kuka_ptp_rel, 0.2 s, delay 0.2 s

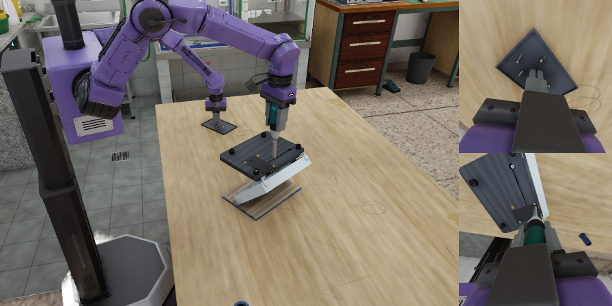R joints 153 20 -11 85 8 -78 -1, 517 -428 323, -3 0 -100, 17 -98 0, 35. L joints 102 5 20 65 -18 -49 98, 588 179 15, -1 0 -100, 88 -47 0, 2. Torso joints 765. Base. Camera 7 -1210 827, 35 76 -55, 90 -43 -1

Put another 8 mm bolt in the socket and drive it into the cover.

R: PTP_REL {A1 0.94, A2 -1.11, A3 0.46, A4 1.86, A5 0.19, A6 0.71, A7 0.83}
R: GRIP(26.0)
L: PTP_REL {A1 1.44, A2 0.05, A3 -0.02, A4 1.28, A5 0.20, A6 -0.22, A7 0.35}
L: GRIP(0.4)
